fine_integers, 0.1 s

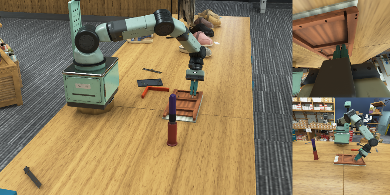R 495 163 52, -1 -54 -84, 100 -1 0, 6. Camera 688 -1697 901, -21 88 -43, 97 23 -1
49534,16304,5192,19139,18879,-5595,620

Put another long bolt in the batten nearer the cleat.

49496,15992,4992,19150,18872,-5607,1152
